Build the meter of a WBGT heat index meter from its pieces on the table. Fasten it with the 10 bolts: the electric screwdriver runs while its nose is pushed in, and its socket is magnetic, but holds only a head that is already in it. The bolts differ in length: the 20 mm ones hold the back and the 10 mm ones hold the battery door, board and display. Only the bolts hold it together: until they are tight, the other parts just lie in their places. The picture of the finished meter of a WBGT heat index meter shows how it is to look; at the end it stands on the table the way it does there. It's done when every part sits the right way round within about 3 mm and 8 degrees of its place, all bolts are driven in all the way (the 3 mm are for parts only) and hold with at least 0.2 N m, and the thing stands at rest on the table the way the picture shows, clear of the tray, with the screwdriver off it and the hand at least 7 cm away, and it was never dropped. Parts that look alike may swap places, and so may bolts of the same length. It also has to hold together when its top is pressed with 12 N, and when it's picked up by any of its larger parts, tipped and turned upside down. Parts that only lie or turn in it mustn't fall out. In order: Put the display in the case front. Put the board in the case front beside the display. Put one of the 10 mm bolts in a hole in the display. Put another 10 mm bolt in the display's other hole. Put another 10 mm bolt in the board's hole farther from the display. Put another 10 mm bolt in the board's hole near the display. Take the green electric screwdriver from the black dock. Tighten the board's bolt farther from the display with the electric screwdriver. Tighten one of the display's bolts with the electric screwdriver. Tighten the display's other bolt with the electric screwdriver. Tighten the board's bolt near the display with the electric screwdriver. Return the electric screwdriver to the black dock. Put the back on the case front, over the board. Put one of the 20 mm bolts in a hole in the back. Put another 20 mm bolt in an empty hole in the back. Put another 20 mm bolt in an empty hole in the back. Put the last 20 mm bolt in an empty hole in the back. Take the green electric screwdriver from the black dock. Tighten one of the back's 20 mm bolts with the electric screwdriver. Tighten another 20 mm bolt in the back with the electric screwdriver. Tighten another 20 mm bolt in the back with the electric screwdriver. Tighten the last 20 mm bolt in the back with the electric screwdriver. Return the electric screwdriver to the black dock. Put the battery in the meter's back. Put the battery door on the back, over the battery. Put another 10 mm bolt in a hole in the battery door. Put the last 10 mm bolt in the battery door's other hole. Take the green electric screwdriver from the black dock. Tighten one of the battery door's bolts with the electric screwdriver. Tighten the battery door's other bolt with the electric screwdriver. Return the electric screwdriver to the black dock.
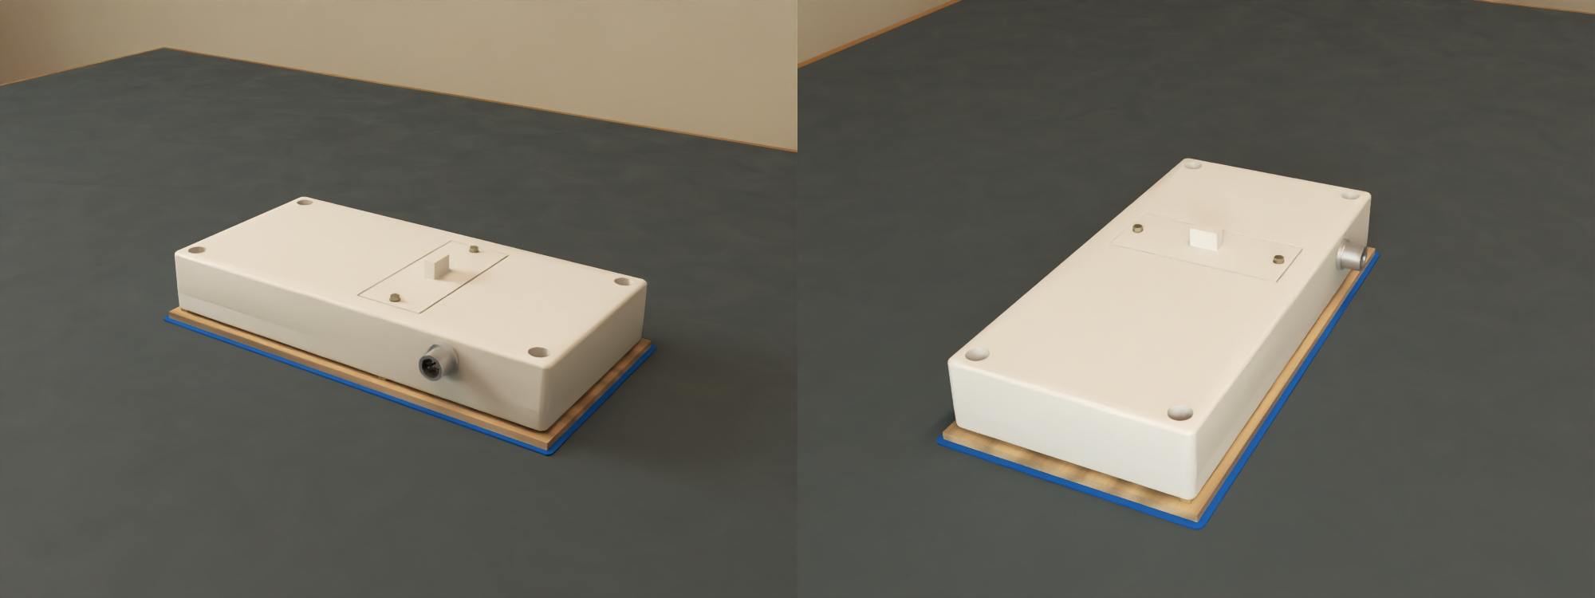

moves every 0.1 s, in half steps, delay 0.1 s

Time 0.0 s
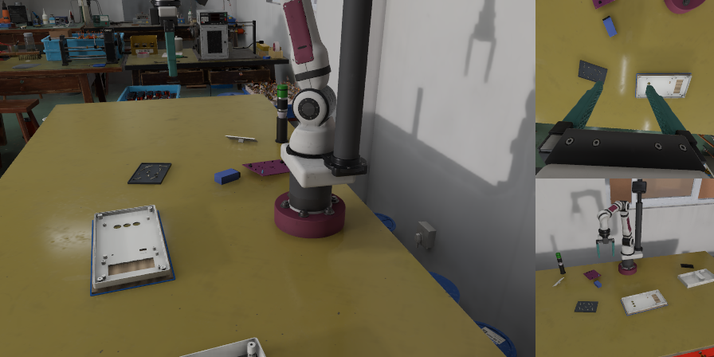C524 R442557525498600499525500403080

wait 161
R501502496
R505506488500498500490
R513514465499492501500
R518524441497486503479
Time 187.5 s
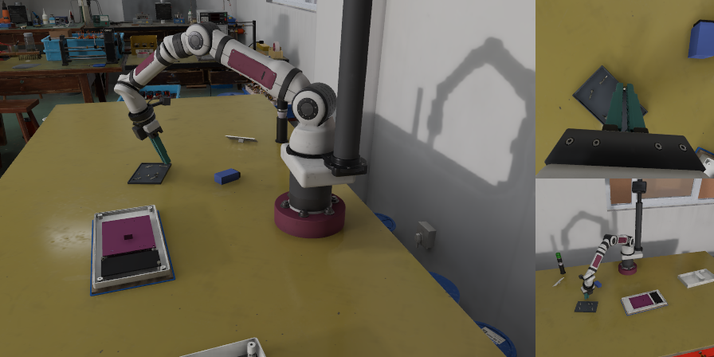C524 R426630564531591527565500424006

R592500473554506438500
R587510473551506441500
R577524475547504448500
R559528480536504460500
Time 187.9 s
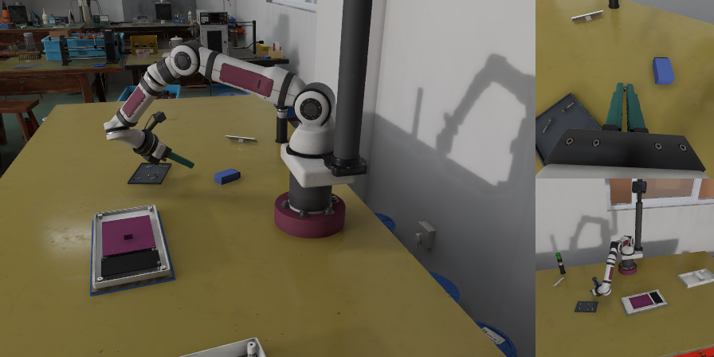C524 R445630559563556553564502423006

R536520487522502476500
R517510494509502490500
R507504498
hold
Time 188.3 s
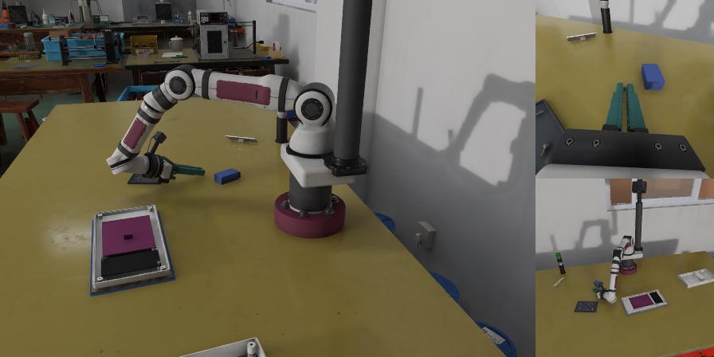C524 R452633557571538559563504422006

hold
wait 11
R500502500
R500506500
R501510501
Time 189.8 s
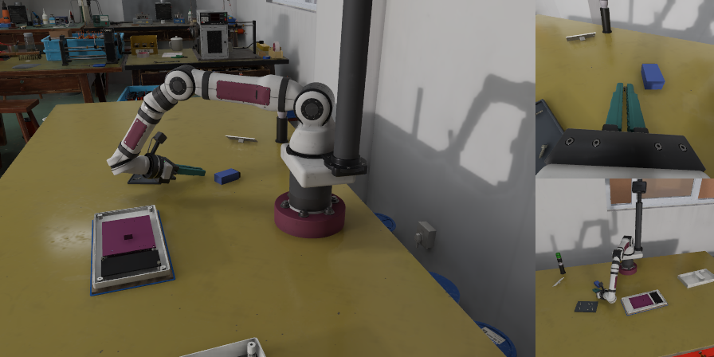C524 R452634557571538559563504422006

R500508503
R500506503
hold
hold
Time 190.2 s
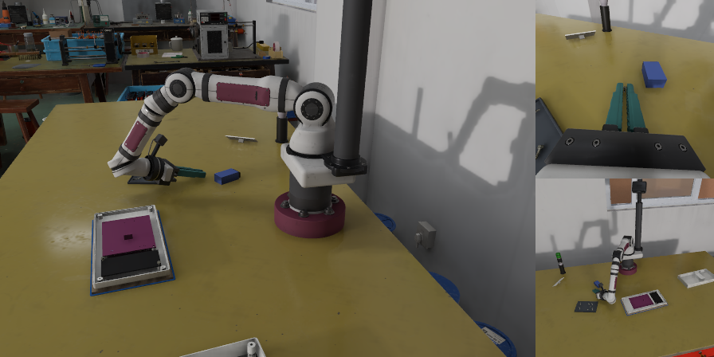C524 R452635558571538559563504422006

R500500500499500499500
hold
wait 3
R500500500500500500516
hold
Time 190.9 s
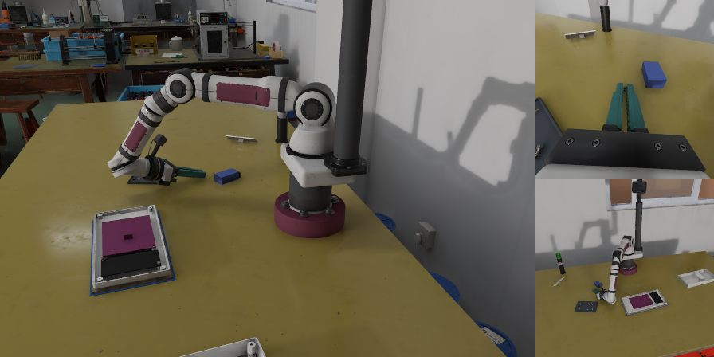C524 R452635558571538559563503422006

hold
hold
hold
R499500499497500503500
R499500499491498510500
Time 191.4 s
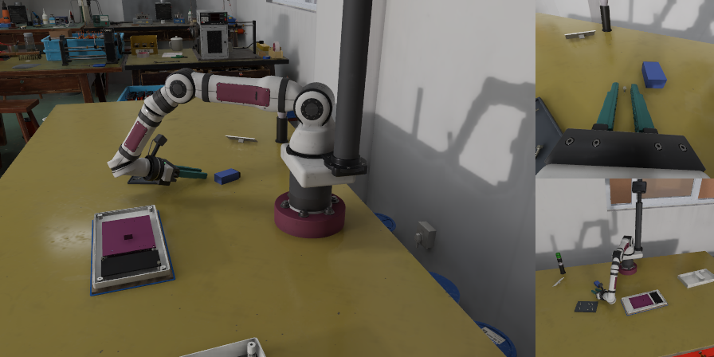C524 R452635558571538559563503422022

R499498499481498524500
R497496497473500532500
R496494496465500538500
R497494497462500541500
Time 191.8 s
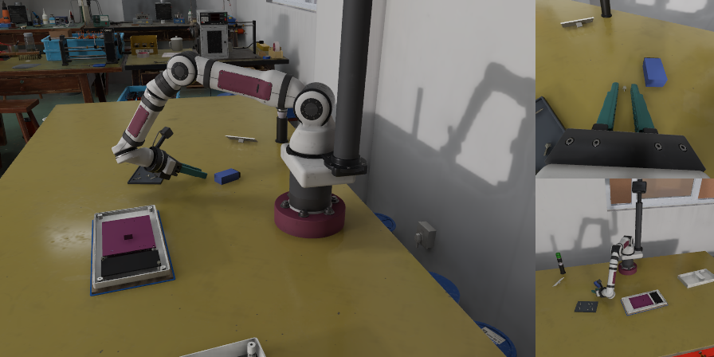C524 R452636557564555554563503423022

R500494497462500544500
R499496499462498544500
R500498500461498543500
R499500501461498543500
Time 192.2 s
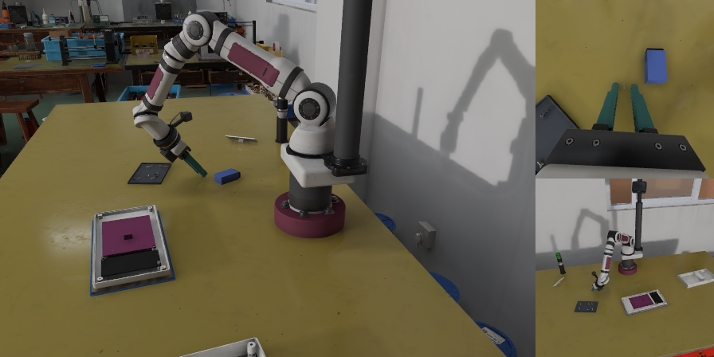C524 R451636556542583536564501423022

R499502501462500541500
R500502503465500541497
R500504503468498538508
R500502503475498531500
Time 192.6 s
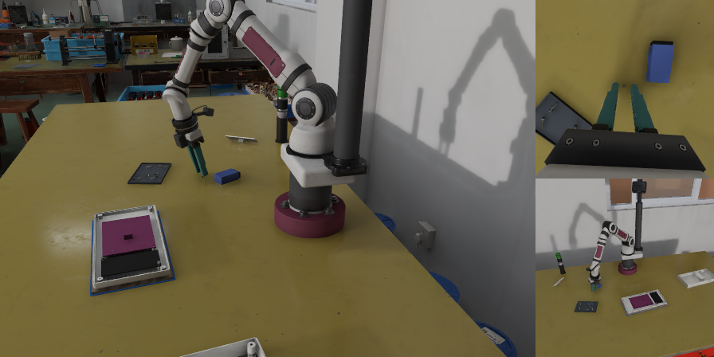C524 R451637556515598511564499423022

R499502501482500519497
R499500501492500509500
R500500500497500503500
R501500499499500501508
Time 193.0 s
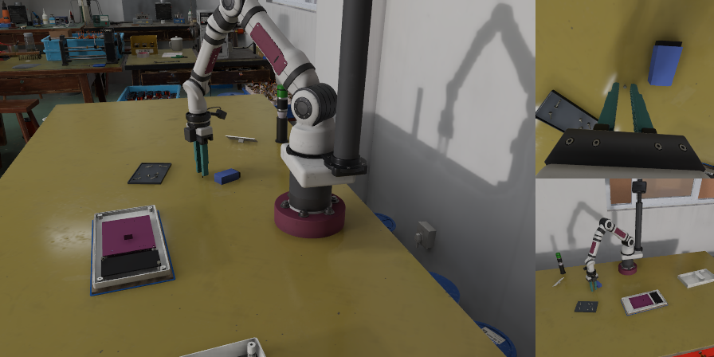C524 R450637556499600498565499424020

R499500499500500500497
R499500499
hold
hold
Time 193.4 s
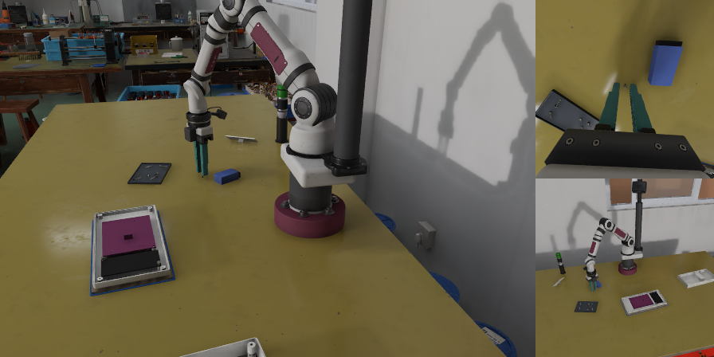C524 R450637556499600498565500424015

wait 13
R500502500
R499502501
R499502501
hold
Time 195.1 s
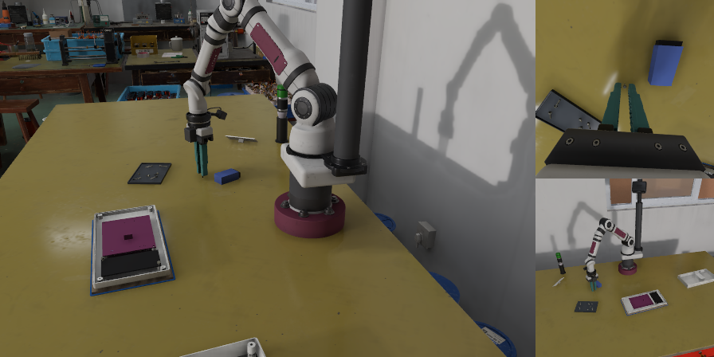C524 R450638556499600498565499424013

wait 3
R500500500500500500497
R500500500500500500496
R500500500500500500508
R500500500500500500497
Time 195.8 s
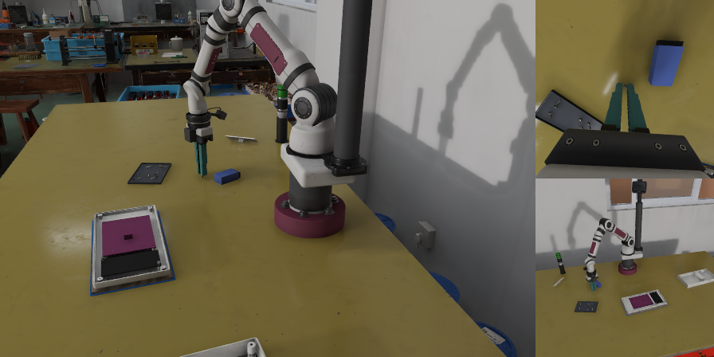C524 R450638556499600498565499424008

R500500500500500500497
hold
R500500500500500500497
hold
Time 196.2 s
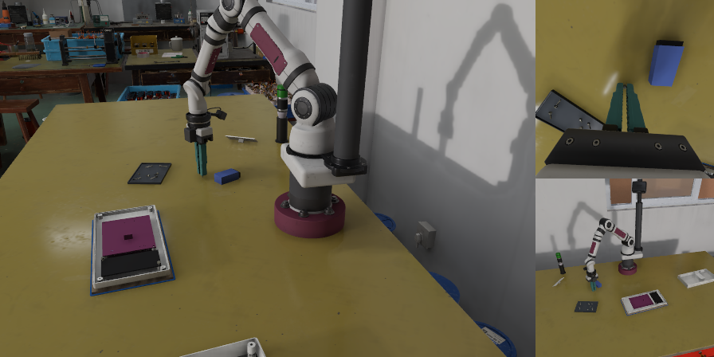C524 R450638556499600498565499424006

hold
R500500500500500500508
hold
hold
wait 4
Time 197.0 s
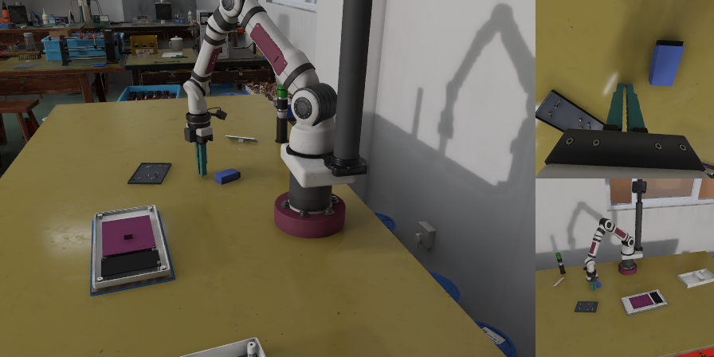C524 R450638556499600498565499424005

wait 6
R500500500500500500490
R500494500
R499488499
R497482494500498500500
R494476489
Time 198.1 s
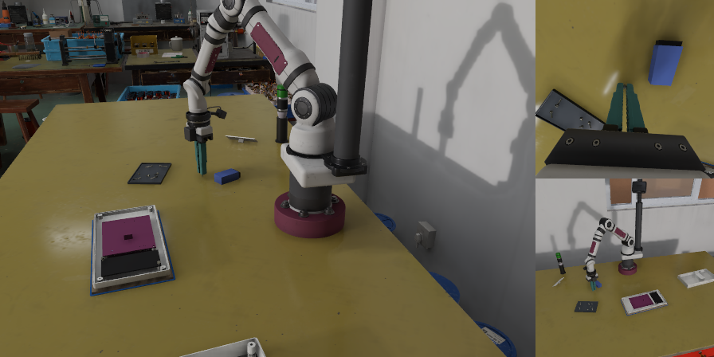C524 R450637556499600498565500424005

R482472470500494500500
R468470446500490500500
R454472426500488500500
R448474415497486500500
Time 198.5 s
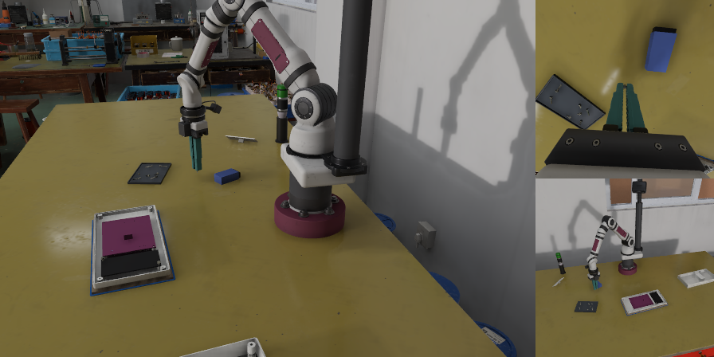C524 R446631549499600499568500427005

R443480408497484500500
R440486408497484500500
R439492407497484500500
R440496405496484502500
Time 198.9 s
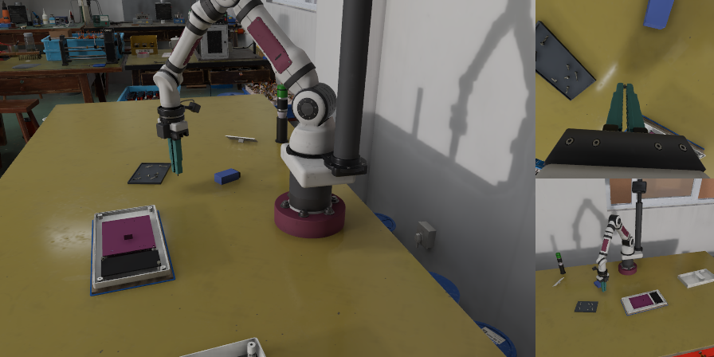C524 R434627531500600499575500434005

R440496405497484503500
R439496404497484503500
R439498404497484500500
R442498404497484500500
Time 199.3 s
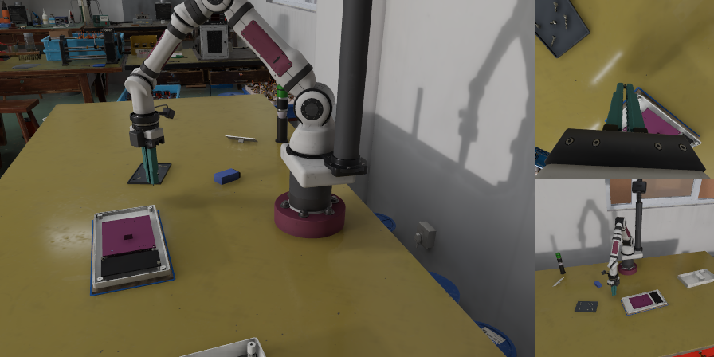C524 R422626512500600499582500443005

R442506404497484503500
R442514406497484503500
R445522412496486502500
R450524424497486503500
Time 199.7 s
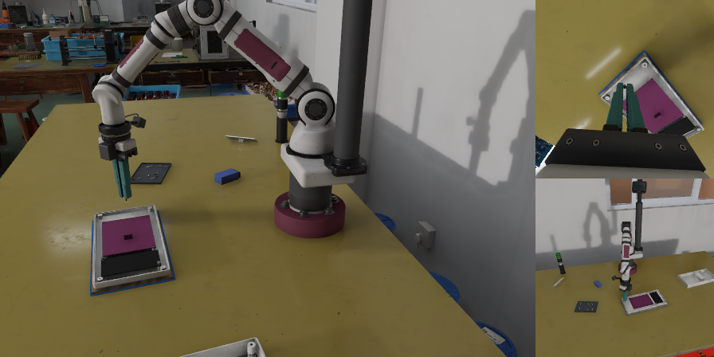C524 R410627492500600499588499453005

R463520445499490501500
R477512468499494501500
R491506486
hold
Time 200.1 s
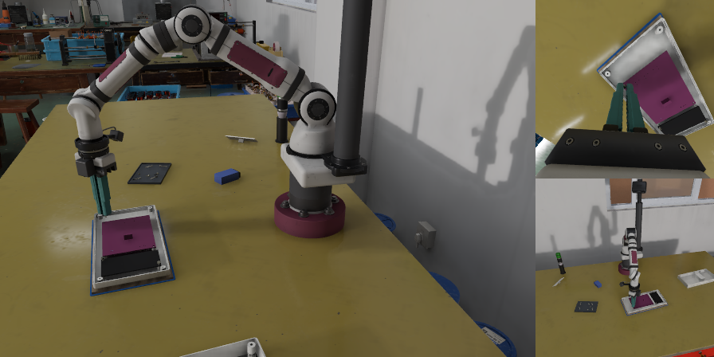C524 R402630480500600498591499459005

R500502500
hold
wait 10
R500504500
R500506500
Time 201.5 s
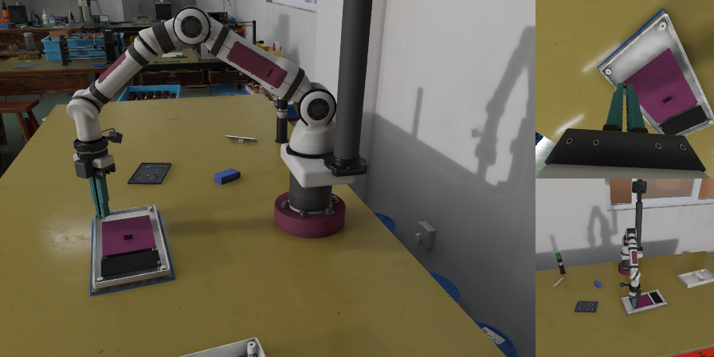C524 R402631480500600497592499460005

R500508500
R500510497
R500512497
R501510499
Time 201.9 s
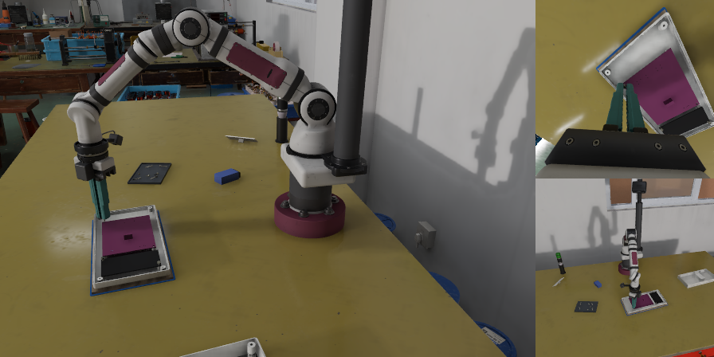C524 R402632479500600497592499460005

R500508500
R500506500
R500504500
hold
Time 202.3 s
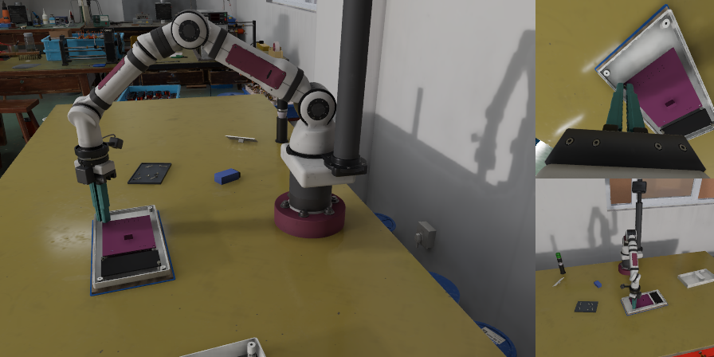C524 R402634479500600497592499460005

hold
hold
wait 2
R501502501500498500500
R500502500500480500500
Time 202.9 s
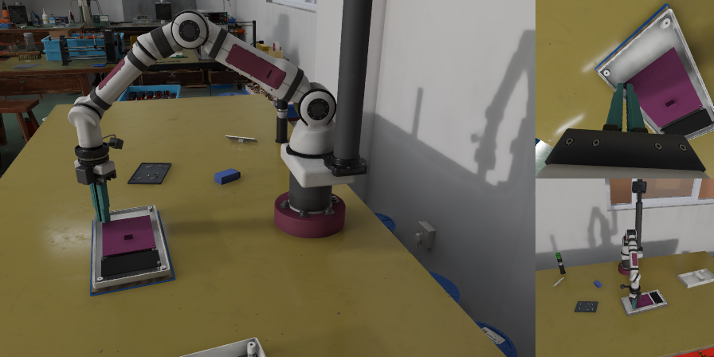C524 R402634479499600497592500460005

R499504501500458500500
R500504500500438500500
R500504500500426500500
R501504501501414501500
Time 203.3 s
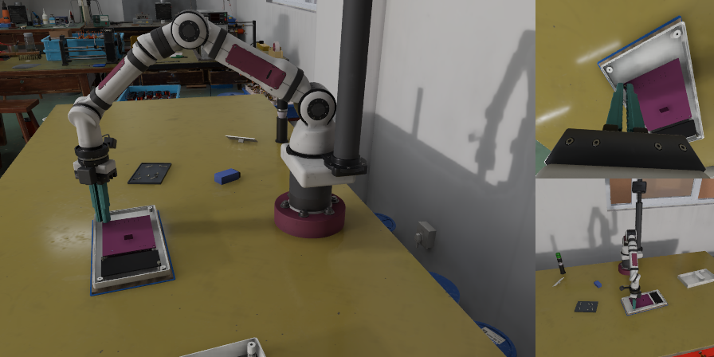C524 R402634479500600497599499485005

R501504501501406501500
R501504501500400500500
R500504503500400500500
R497504503500406500500
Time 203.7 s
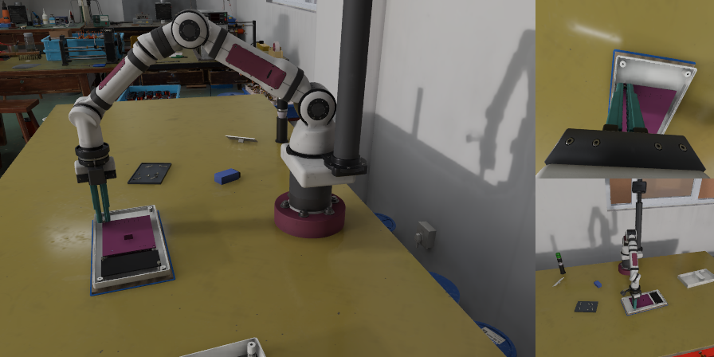C524 R402634477501600498588500548005

R497504503501416501500
R497504500501434501500
R497504500501454501500
R499504499501488501500
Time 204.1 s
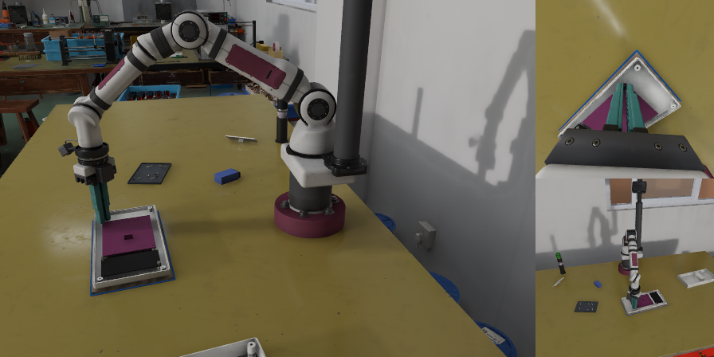C524 R403634476503600499546499589005

R500506500500524503500
R501506501499556501500
R500506503500576500500
R499506504501590499500
